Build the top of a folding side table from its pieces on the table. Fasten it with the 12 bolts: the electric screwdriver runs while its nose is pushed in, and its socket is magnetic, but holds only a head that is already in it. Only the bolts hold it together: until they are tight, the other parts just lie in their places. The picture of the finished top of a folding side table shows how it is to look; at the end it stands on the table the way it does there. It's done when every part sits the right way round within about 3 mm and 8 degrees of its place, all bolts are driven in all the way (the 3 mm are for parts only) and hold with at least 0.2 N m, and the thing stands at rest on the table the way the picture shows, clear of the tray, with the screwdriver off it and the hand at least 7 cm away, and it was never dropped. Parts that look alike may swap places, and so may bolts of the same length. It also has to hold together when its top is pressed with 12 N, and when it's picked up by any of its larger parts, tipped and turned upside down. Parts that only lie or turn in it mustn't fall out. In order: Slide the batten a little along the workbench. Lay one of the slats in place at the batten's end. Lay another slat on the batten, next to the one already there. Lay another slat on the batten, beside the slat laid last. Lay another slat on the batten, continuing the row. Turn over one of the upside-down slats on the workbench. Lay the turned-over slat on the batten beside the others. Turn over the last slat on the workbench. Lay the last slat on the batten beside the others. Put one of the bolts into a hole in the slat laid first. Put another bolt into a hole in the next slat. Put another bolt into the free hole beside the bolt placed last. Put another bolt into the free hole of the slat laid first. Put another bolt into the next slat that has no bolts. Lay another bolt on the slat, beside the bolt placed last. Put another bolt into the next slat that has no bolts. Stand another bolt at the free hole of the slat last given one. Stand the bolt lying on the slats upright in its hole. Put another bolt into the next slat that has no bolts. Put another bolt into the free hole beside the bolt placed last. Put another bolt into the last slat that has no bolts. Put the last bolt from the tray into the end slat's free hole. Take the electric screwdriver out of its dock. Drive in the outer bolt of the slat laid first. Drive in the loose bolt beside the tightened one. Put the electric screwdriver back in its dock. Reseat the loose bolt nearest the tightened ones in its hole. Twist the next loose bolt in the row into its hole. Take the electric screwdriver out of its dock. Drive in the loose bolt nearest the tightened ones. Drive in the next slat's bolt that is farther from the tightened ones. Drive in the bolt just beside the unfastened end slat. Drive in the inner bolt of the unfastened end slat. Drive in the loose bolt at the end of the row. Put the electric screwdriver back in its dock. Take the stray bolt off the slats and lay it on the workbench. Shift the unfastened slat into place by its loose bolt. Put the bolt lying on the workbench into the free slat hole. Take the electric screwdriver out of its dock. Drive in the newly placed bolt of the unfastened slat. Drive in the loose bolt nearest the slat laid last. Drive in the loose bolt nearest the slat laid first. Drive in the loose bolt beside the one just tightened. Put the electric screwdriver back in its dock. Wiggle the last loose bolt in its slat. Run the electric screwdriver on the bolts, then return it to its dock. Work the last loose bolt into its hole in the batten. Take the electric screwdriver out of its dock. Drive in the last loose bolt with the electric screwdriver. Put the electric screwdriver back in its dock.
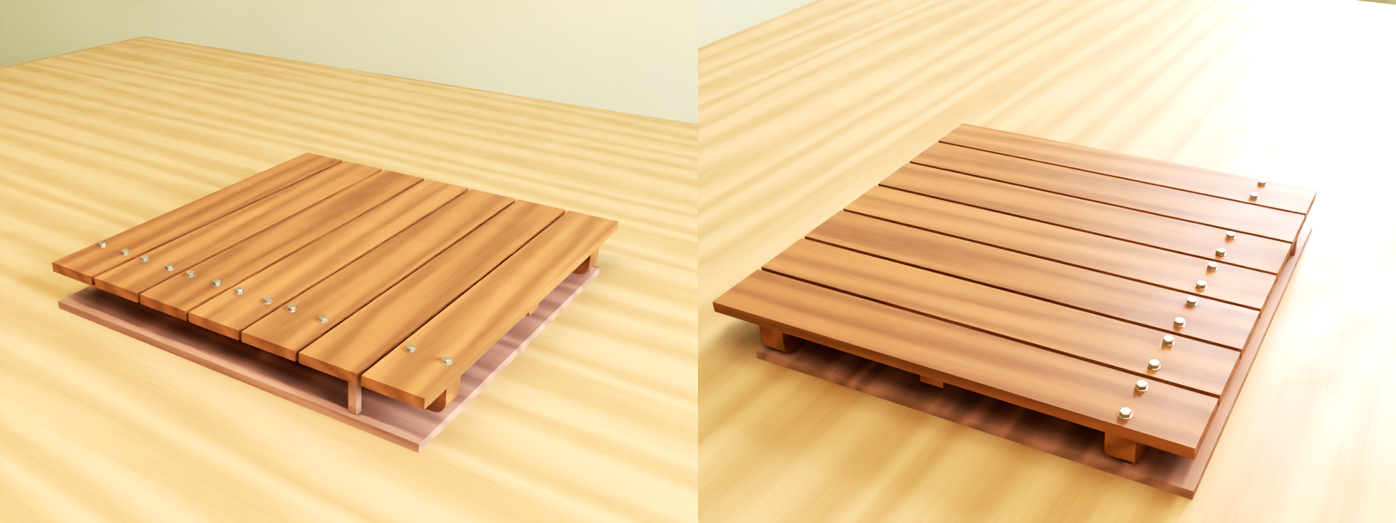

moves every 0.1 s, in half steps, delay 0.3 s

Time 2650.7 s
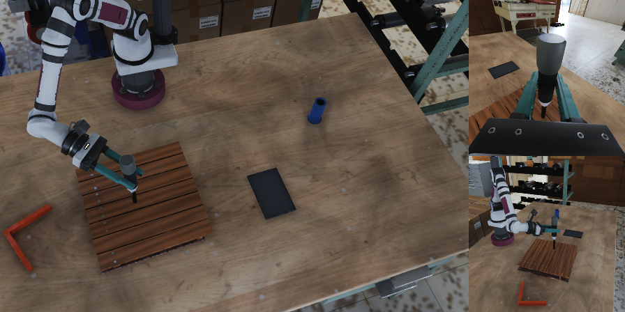C558 R461741379584530455453500412029

R446530514500514500500
R465530508500508500500
R479526506502506502500
R491520504
R498514500500500500500
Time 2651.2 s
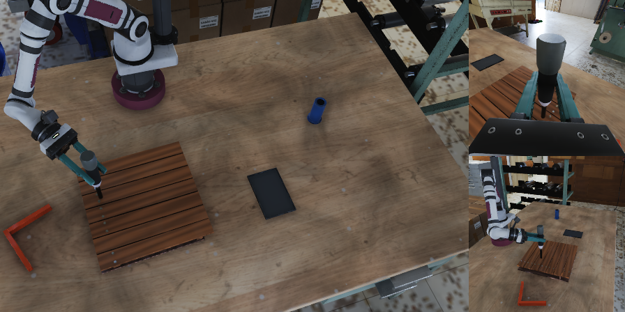C558 R440748383575529440438500422029

hold
hold
hold
hold
hold
